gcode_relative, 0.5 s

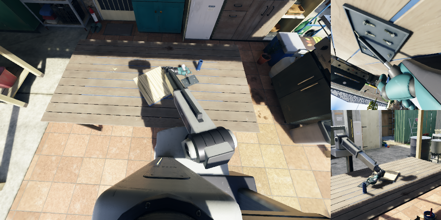R 726 -45 81, 11 -88 46, 31 -41 -86, 0, tips 36 63 103, 19 31 73, 5 29 74, -8 26 70, -20 27 70. Base. Camera 10 173 884, 36 1 -93, 3 -100 0

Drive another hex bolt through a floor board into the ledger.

G91 G1 X-2.5 Y-0.5 Z2.9
